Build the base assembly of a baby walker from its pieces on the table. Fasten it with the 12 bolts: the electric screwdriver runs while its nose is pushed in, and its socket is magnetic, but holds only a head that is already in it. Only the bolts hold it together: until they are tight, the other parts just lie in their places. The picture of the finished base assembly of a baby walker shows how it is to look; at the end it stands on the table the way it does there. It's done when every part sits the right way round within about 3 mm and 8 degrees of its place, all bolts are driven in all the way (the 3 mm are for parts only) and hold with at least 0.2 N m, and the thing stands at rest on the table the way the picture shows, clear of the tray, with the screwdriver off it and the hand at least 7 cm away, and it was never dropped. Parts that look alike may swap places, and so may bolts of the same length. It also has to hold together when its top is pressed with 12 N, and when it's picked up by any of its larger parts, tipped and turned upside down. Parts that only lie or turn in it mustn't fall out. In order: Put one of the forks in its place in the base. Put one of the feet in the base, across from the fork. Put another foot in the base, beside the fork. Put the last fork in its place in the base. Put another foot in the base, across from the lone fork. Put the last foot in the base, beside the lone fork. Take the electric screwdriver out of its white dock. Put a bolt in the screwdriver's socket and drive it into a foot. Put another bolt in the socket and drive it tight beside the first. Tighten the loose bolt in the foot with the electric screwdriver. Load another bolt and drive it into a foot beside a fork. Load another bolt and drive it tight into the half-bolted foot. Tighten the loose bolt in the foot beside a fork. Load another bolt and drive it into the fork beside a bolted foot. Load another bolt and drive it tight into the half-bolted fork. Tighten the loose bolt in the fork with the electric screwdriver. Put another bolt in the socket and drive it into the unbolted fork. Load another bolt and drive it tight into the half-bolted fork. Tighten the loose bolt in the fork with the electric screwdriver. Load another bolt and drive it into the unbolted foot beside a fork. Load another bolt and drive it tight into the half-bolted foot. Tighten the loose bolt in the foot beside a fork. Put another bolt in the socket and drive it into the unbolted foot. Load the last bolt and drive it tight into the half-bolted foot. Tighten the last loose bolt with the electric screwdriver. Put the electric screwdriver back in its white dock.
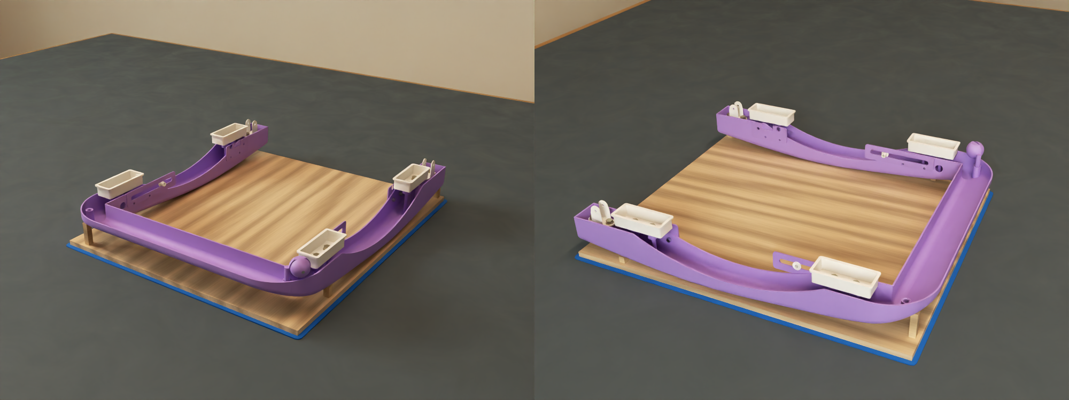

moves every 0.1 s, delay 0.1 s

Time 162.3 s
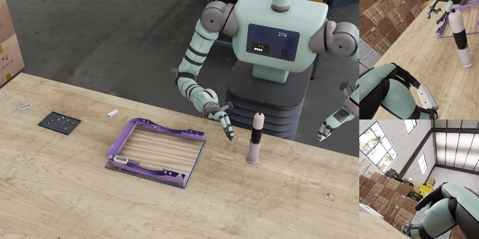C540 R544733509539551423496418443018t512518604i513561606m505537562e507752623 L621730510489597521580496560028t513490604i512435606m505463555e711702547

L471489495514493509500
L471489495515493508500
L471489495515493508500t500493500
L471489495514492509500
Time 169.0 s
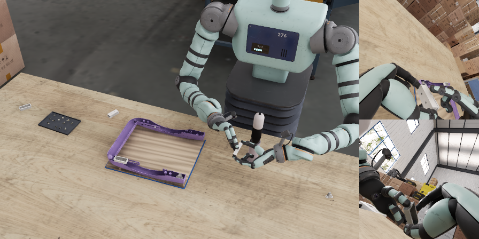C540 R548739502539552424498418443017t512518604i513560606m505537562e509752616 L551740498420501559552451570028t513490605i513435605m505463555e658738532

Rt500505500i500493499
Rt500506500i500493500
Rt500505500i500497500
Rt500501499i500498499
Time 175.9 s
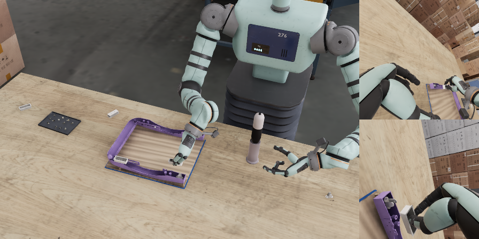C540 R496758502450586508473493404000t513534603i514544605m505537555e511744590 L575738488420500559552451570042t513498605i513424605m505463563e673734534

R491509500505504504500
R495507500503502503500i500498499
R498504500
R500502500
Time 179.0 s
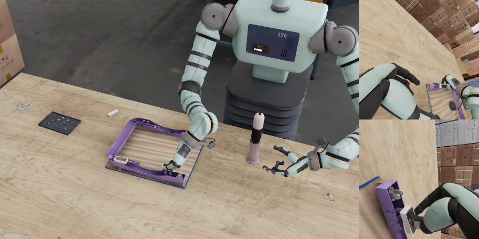C540 R492764502444581519467500406000t513533603i514545605m505537555e511742587 L575738488420500559552451570042t513498605i513424605m505463563e673734534

Rt500497500i499503500
Rt500492500i499509500m500500502
Rt500489501i499513501m500499503
Rt500490501m500498504
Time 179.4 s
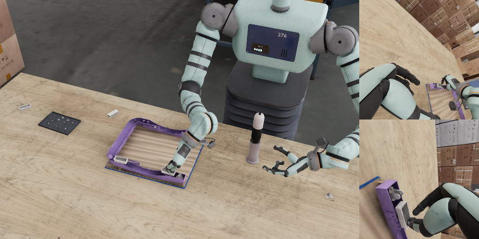C540 R492764502444581519467500406004t513527603i513551605m505537556e511742587 L575738488420500559552451570042t513498605i513424605m505463563e673734534

Rt500493501i500507500m500499503
Ri500503500
Rm500500502
Rm500501503
hold
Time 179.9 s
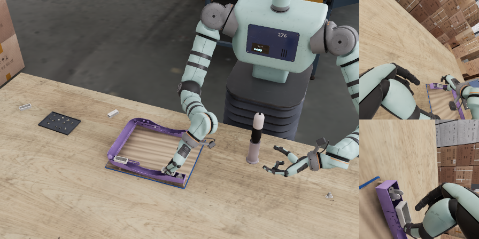C540 R492764502444581519467500406017t513519604i513560605m505535560e511742587 L575738488420500559552451570042t513498605i513424605m505463563e673734534

Rm500501501
R500497501
R501496501
R503494500
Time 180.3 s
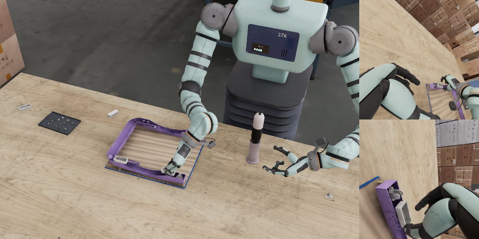C540 R492763502444581519467500406018t513518604i513560605m505536562e511742587 L575738488420500559552451570042t513498605i513424605m505463563e673734534

R505492499
R506490499e500496494
R506489499
R505490499e498495493
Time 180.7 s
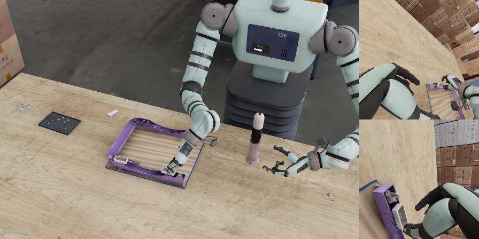C540 R494761501444581519467500406018t513518604i513560605m505536562e512741585 L575738488420500559552451570042t513498605i513424605m505463563e673734534

R505492499
R502494500
R501496500
hold
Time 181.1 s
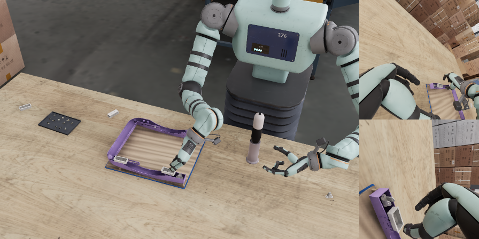C540 R496758500444581519467500406018t513518604i513560605m505536562e511740584 L575738488420500559552451570042t513498605i513424605m505463563e673734534

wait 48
Lt500499500i500503500
L500498502499499500500t500494500i500509500
L500497502498498501500t500490500i500513500
L499497501495496503500t500490500i500513500
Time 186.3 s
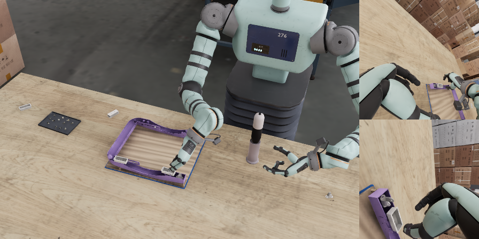C540 R496758500444581519467500406018t513518604i513560605m505536562e512740583 L575738488419501559551451571039t513496605i513427605m505463563e673735534

L498497501491495504500t500491500i500512500
L498496501489493505500t500492500i500505500
L500496500488491506500t500491500i500505500
L503497499487490505500t500500499
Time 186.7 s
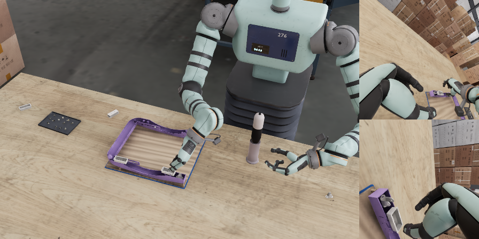C540 R496758500444581519467500406018t513518604i513560605m505536562e512740583 L575737487415503552548463580020t512485605i513441605m505463563e673738538

L507498497486489504500t501496499i501508499m500500498
L510500496487488502500t501496499i501507499m500500497
L513502496488487500500
L518504496488487497500t500496499m500500497
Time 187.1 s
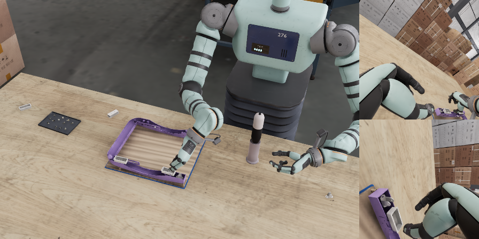C540 R496758500444581519467500406018t513518604i513560605m505536562e512740583 L578737485407507536535483592012t513480604i513448605m505463561e674744547

L521506496489488495500t499499501i499495501m500500502e506507520
L524508495490489493500i499494501
L525510496491490490500
L527513497492491487500
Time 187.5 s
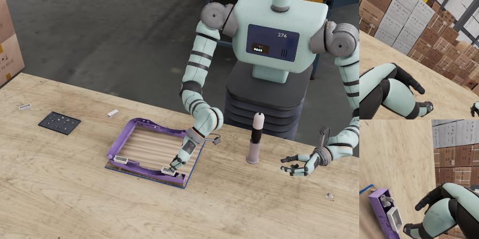C540 R496758500444581519467500406018t513518604i513560605m505536562e512740583 L587741482403519517517498599010t513477604i513446605m506463561e677746556

L528515498493493486500
L527515500495495485500
L527515501497496483500
L527515503499498482500
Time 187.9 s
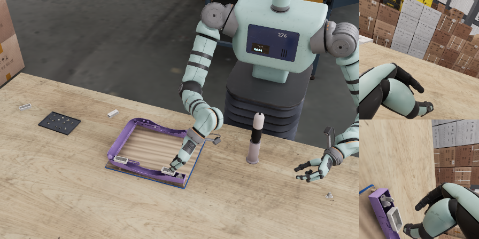C540 R496758500444581519467500406018t513518604i513560605m505536562e512740583 L599748481408540503506506600011t512477605i513444605m506463562e684745562

L526514504500499482500
L527513503500499482500e512492503
L527510503501499482500
L527509503502499482500
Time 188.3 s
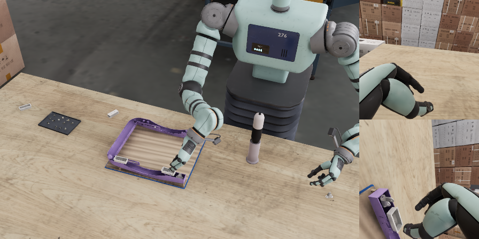C540 R496758500444581519467500406018t513518604i513560605m505536562e512740583 L612756481422563500505506600011t512477605i513444605m506463562e690742564

L527509502502499482500
L524508502502499484500
L520506502501500486500
L513503502501500490500
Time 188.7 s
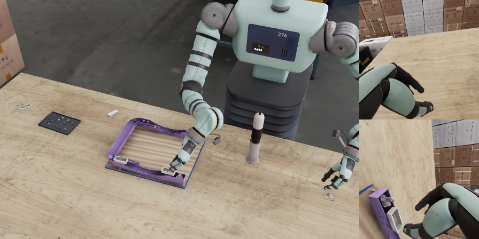C540 R496758500444581519467500406018t513518604i513560605m505536562e512740583 L624761482441581501504502600011t512477605i513444605m506463562e696737564

L507501502501500494500
L503500501
hold
hold
